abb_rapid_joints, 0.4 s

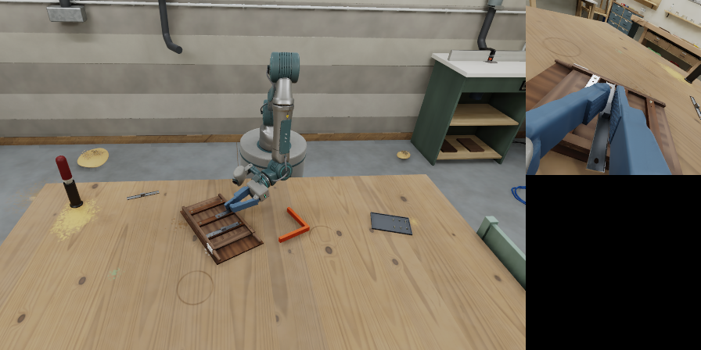R joints 5 37 130 -123 65 -16, 548 -237 845, 49 -81 -31, -83 -54 9, 7. Torso joints 55. Base. Camera 1525 -239 1654, -82 10 -56, 10 99 3
MoveAbsJ [5.0,37.2,130.4,-122.6,65.5,-16.3], vmax, fine, tool0;
g_MoveTo 6.8;
Set_torso [54.6];
Set_base [0.0,0.0,0.0];

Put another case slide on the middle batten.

MoveAbsJ [11.9,40.3,126.6,-124.2,64.5,-16.9], vmax, fine, tool0;
g_MoveTo 7.4;
Set_base [0.0,0.1,0.0];
